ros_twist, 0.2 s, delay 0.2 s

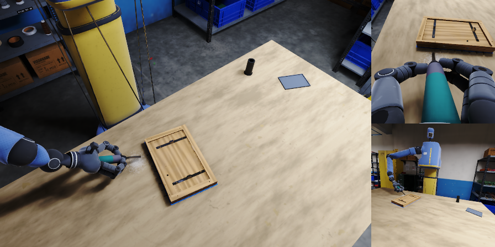R 575 -253 63, 15 79 -59, 98 -19 -1, 19, tips 0 -21 157, 15 20 159, -15 21 158. Base. Camera 1115 -348 954, -47 37 -80, 61 79 1

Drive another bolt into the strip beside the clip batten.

twist: {linear: {x: 0.004, y: 0.003, z: -0.008}, angular: {x: -0.01, y: -0.01, z: -0.02}}
gripper: {position: 0.004}
thumb: {thumb_x: 0.000, thumb_y: 0.000, thumb_z: 0.000}
index: {index_x: 0.000, index_y: 0.000, index_z: 0.000}
middle: {middle_x: 0.000, middle_y: 0.000, middle_z: 0.000}
cmd_vel: {linear: {x: 0.000, y: 0.000}, angular: {z: 0.00}}
